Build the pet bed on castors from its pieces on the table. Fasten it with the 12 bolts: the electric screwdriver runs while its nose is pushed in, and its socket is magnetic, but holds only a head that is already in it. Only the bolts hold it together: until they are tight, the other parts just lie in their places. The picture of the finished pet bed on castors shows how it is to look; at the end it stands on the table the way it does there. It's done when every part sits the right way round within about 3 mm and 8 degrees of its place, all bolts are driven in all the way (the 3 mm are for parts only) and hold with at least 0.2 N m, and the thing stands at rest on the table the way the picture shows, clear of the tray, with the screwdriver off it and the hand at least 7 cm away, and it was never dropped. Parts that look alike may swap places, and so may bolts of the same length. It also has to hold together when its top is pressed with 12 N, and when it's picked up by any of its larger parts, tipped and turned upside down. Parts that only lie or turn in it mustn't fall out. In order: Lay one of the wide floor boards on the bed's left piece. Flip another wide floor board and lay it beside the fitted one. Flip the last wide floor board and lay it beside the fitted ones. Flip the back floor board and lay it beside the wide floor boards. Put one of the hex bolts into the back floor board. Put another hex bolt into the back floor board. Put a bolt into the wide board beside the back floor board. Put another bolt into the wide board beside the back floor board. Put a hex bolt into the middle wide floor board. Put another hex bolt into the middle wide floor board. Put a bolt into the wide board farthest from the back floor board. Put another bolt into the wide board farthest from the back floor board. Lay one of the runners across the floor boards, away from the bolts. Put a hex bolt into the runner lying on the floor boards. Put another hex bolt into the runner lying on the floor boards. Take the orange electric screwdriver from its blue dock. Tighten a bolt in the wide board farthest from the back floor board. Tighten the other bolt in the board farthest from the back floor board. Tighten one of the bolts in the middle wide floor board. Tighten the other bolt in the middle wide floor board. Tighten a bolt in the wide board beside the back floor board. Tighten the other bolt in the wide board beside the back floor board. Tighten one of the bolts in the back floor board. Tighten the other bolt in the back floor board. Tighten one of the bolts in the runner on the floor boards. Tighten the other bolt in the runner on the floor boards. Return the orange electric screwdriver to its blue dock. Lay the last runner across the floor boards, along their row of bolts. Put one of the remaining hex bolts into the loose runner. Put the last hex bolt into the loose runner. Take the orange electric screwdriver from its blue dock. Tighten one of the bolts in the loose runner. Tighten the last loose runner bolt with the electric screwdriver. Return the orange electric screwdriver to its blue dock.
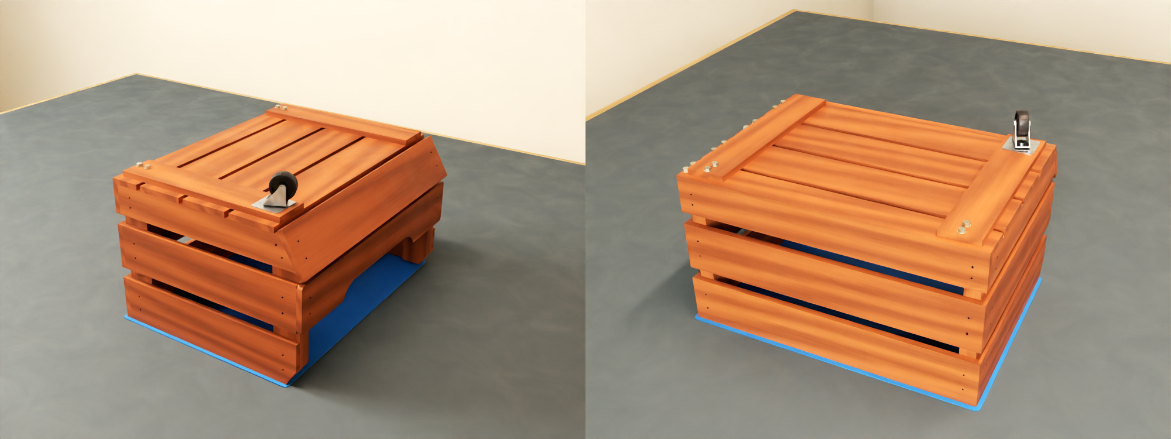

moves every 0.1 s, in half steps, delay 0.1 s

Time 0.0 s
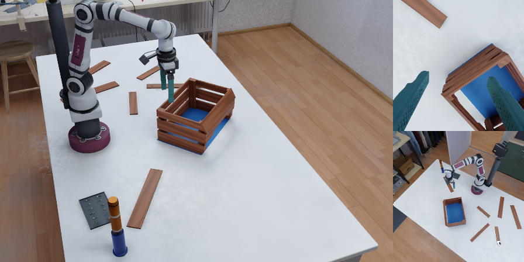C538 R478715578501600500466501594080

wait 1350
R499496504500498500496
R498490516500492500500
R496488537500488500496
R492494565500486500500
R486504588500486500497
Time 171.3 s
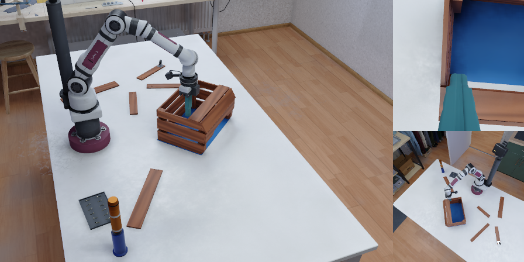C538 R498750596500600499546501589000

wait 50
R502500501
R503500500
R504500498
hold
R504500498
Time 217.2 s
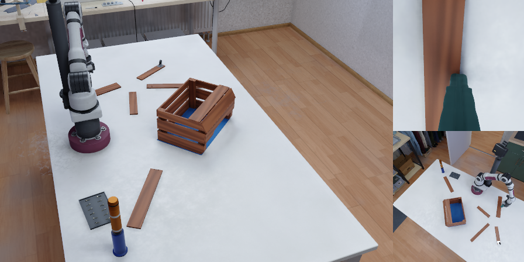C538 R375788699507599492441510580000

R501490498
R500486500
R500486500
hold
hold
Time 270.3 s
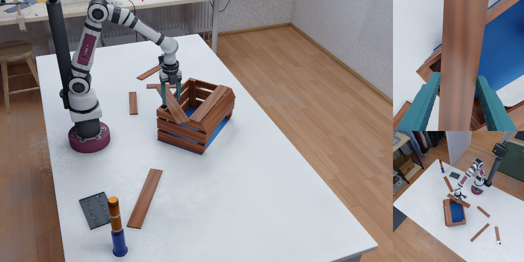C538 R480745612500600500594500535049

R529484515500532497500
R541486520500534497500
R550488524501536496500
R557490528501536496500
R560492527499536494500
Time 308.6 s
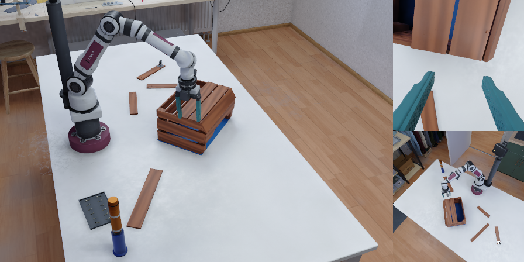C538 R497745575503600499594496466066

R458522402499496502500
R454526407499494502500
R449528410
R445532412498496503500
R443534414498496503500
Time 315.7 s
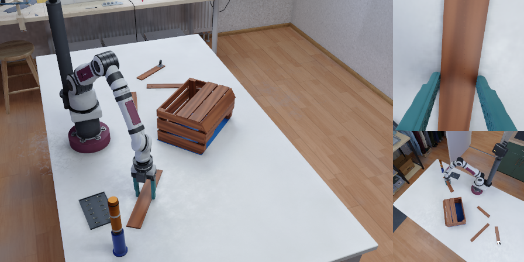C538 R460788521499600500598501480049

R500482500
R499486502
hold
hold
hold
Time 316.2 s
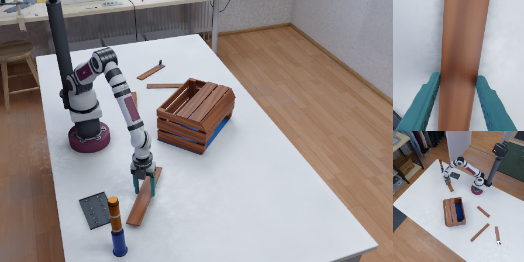C538 R460785522499600500598501480049

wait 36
R503498500
R503484500
R503468502
R508444509500502500500
R516426515
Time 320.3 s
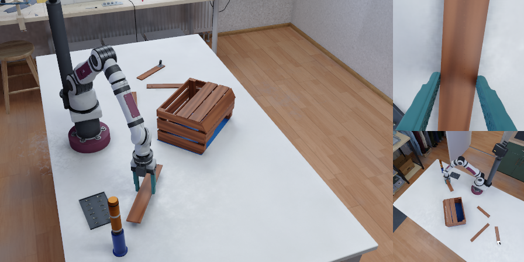C538 R460781522499600499598501480049

R526416526502502501500
R533414536502502501500
R538420546502502501500
R544428553
R548434562503504500500
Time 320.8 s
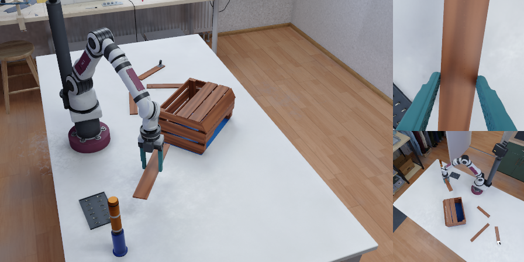C538 R469758532499600499598501478049

R549436570
R548440574501502498500
R548444577
R548450581503502500500
R547456586
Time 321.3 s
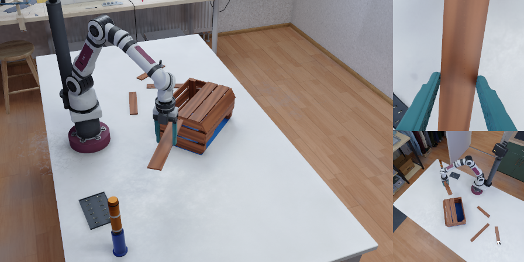C538 R481743551499600499597501476049

R547462589501502498500
R546464590500502500500
R546470593
R545476595503502500500
R542482595
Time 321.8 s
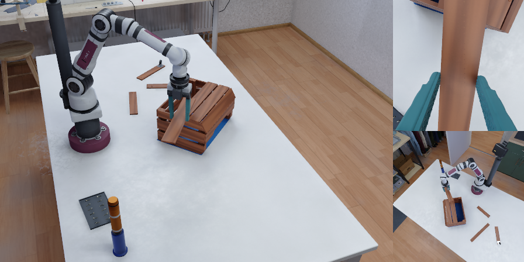C538 R492735575498600499597501475049

R538488597503504500500
R532496597
R529506598501504498500
R526520595
R523536587501502498500
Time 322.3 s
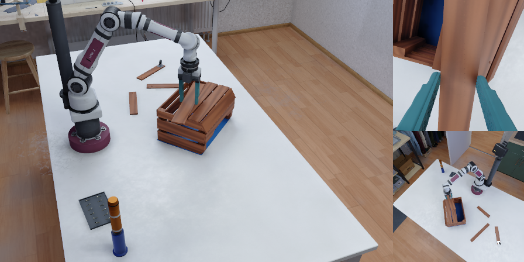C538 R499734597499600499596501472049

R517554562503502500500
R510564536503504500500
R503554515
R502534504
R500516500
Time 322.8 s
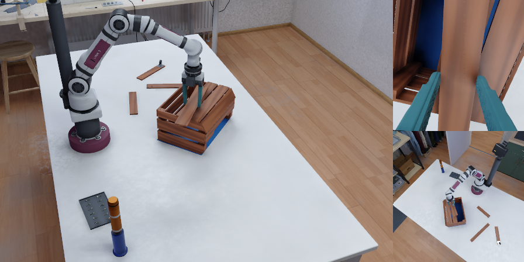C538 R502746608498600500595501470049

hold
hold
R500500500
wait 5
R500500500500500500514
R500500500500500500509
hold
hold
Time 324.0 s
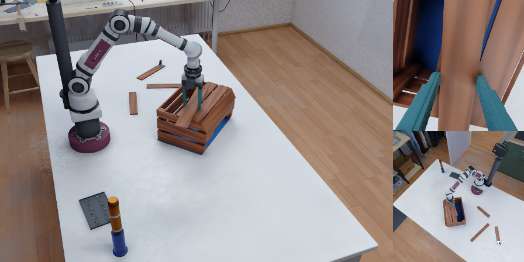C538 R502748608499600500595501470056

R500494500501500498500
R500480500504500498500
R500474500510500497504
R500480500521500493500
R501486498529500490508
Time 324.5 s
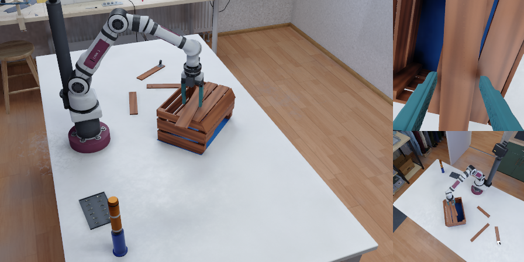C538 R502745608500600503595501470058

R498488493536500487500
R496486486538500487500
R493490479538500487500
R492492475538500487500
R490492471537500489500
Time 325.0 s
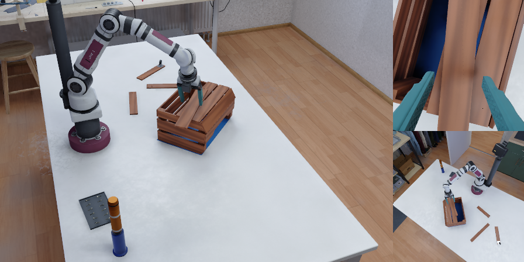C538 R501741605510594533596500470066

R488490467537500489500
R489492463537500489500
R487494462538500487500
R487496462538500487500
R486496460537500489500
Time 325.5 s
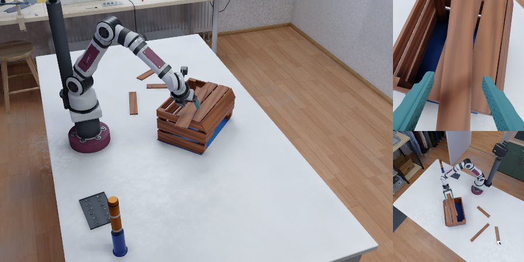C538 R498739597519576562595500470066

R487498462537500489500
R487498462537500489500
R489498463538500487500
R490500464538500487500
R491500467537500489500
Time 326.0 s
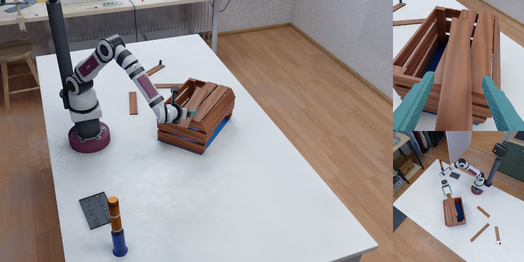C538 R495738586526549583595500470066

R491502470537500489500
R492502475538500487500
R494502482536500487500
R496502489534500489500
R498508493527500491500
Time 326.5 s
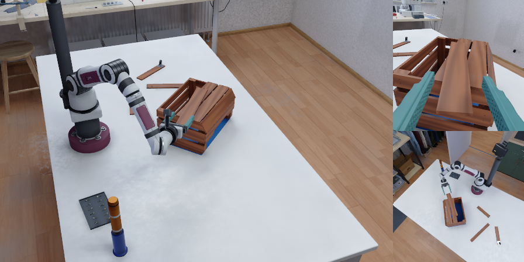C538 R493739579529516594596500471066

R498520496518500494500
R497522500
R499512502503500500500
hold
hold
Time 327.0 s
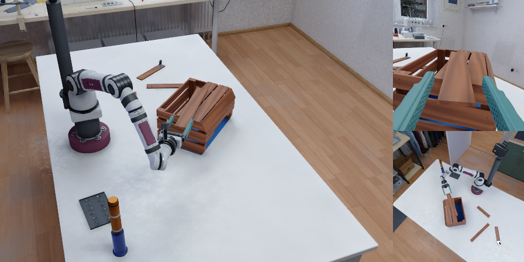C538 R492742578529501596596500471066

R500500500
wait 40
R500504500
R500516500
R500526500
R500530500
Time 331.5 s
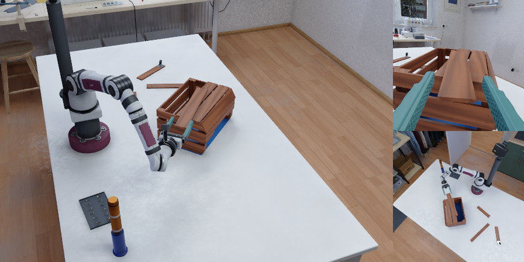C538 R492744578529501596596500471066

R502524501
R502514501
R500504500
hold
R500500500500500500460
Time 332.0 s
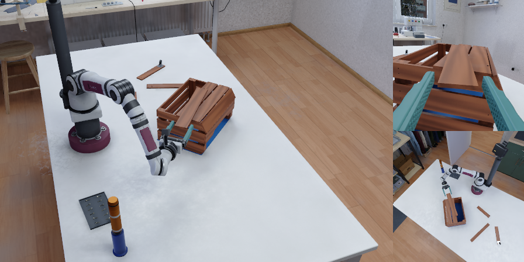C538 R493748578529501596596500471066

R500500500500500500460
R500500500500500500460
R500498500500500500460
R500500500500500500490
R500500500500500500490
R500496500500500500490
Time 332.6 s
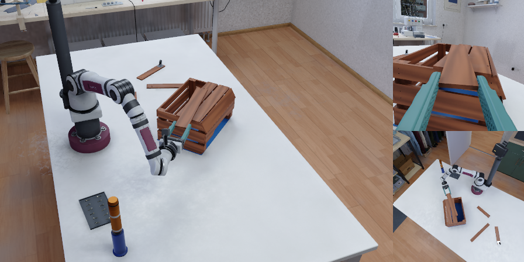C538 R493748579529501596596500471049

R500488500
R500478500
R500468500501500498500
R500466500
R500472500
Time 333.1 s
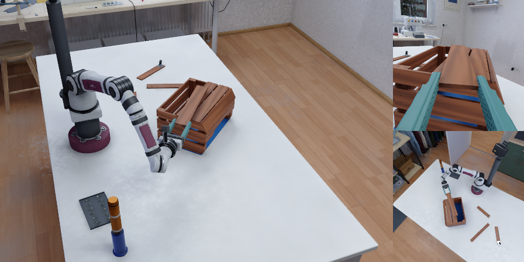C538 R493744578529501596596500471049

R500480500
hold
hold
hold
hold
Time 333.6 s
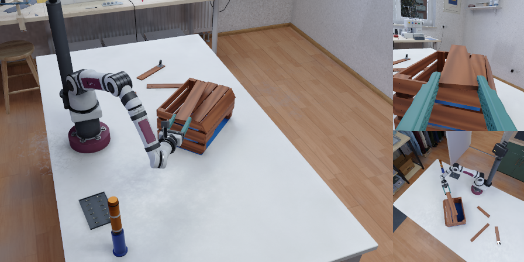C538 R492740578529501596596500471049

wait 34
R502498501504500508500
R500498500510500526500
R500498500515500548500
R500500500523500570500
R500500500530500588500
R500500500534500599500
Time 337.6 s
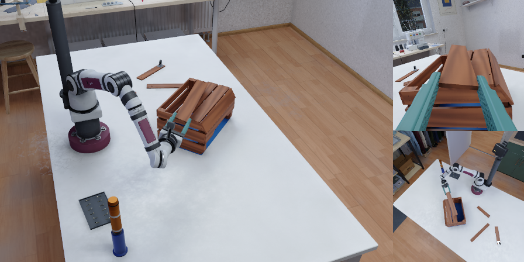C538 R492740579529500596588540474049

R500500500536500606500
R500500500536500608500
R498500499537500611500
R499498502537500611500
R499498502537500611500
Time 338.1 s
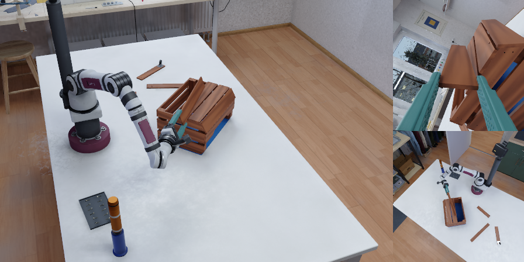C538 R492740579529499596524597494049

R502498501537500611500
R500500500537500611500
R500500500536500608500
R500500500534498604500
R500500500534498599500
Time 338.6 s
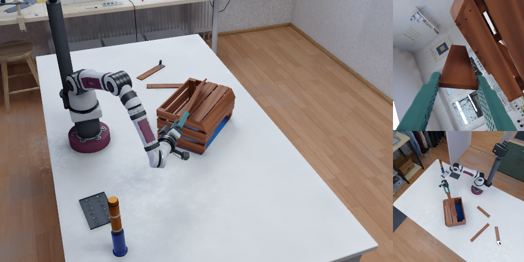C538 R492740579531499595433571522049

R500500500530500588500
R500500500524500573500
R500506500517500549500
R500516500510500526500
R501524498
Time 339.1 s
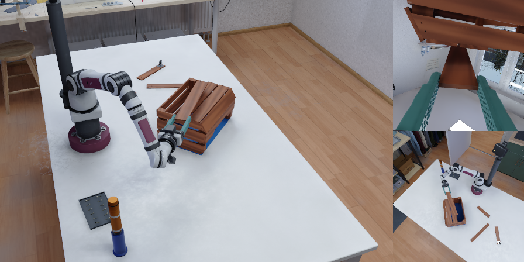C538 R492740579531499595405504531049

R501532498
R501532498
R500524500
R500514500
hold
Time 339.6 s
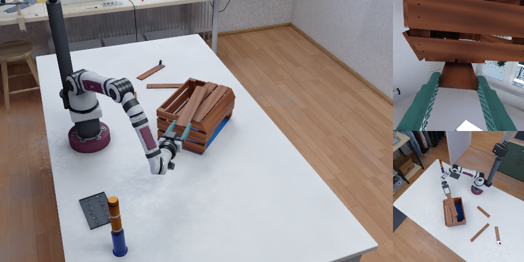C538 R492747579531499595405500531049

R500502500
hold
R500500500500500500500
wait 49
R500500500500500500514
R500500500500500500511
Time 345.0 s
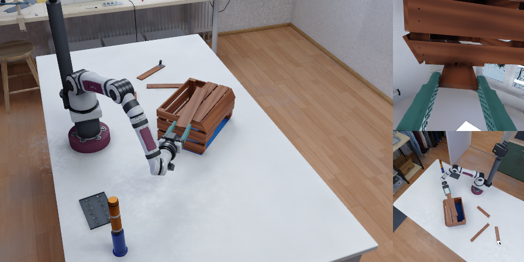C538 R492748579531499595405500531049

hold
hold
R500492500
R499476502
R499466502495500496500
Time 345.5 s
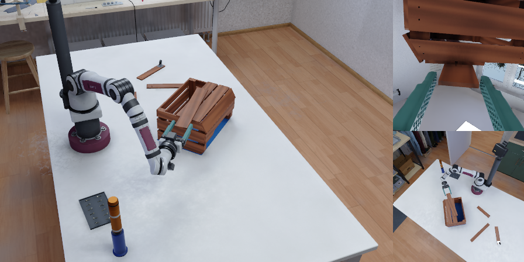C538 R492745579531499595405500531060

R499468502486498486500
R500476503478494480506
R500482503473492476500
R501486506473492473500
R501486506473490473500
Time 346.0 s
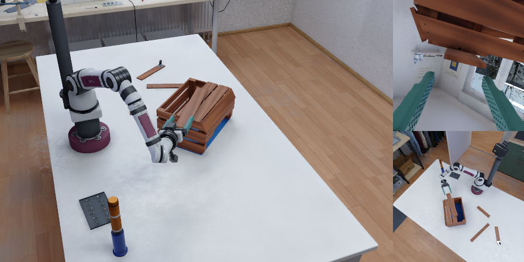C538 R492740579528511595405520526066

R501488508473490473500
R501488511473488473500
R503488512473488473500
R503488512474486474500
R503488512474486474500
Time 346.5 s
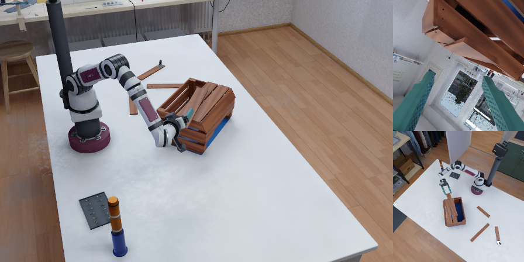C538 R492736582523529593413549507066

R504490514474484474500
R504490514474484474500
R503490515474482474500
R503490515476482476500
R505492517476480476500
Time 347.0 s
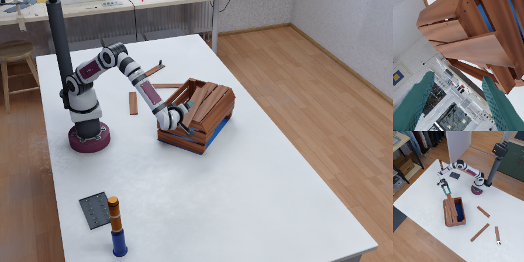C538 R493734585518543588426565484066

R506492518476480476500
R506492518477480477500
R505492517477478477500
R506492518477476477500
R506492518477476477500
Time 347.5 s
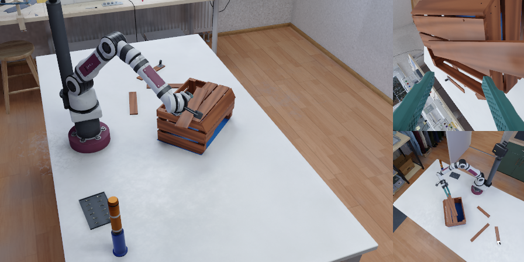C538 R494732590513557581446573457066

R508494519479476478500
R508494519479476478500
R505496519479474478500
R505496519479474481500
R505496519479472481500
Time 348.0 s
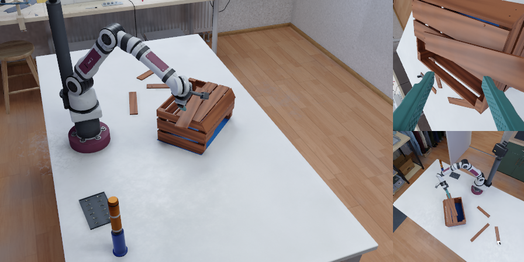C538 R496731595508571570476569432066

R508498519479472481500
R506498518479472481500
R506498518481472482500
R505500517481470482500
R506502518481470485500
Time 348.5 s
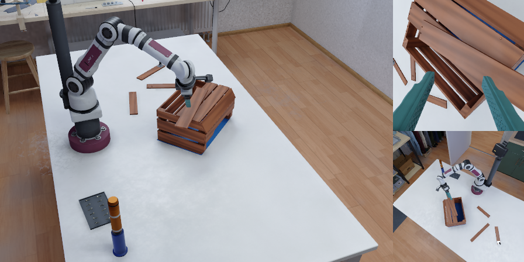C538 R498730599505581559503559419066

R506502515481470485500
R506502515481468485500
R506502515481468485500
R507502513482468488500
R506504512482468488500
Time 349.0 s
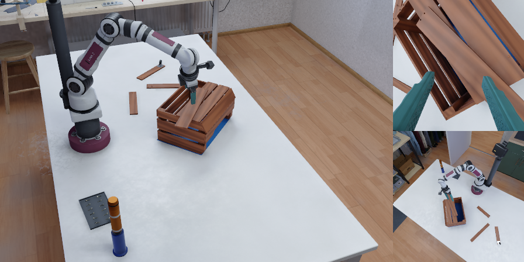C538 R500731604501590544537540416066

R504506514482468488500
R504506514482466488500
R504506511482466491500
R504506508483466492500
R504508508483466492500
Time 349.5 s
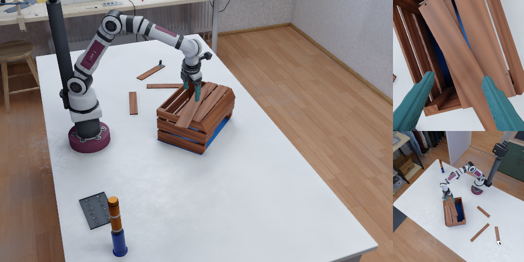C538 R501732607499595530561524425066

R504510508483466492500
R503512505482466493500
R502512504482466493500
R502512504481464495500
R502514501483464496500
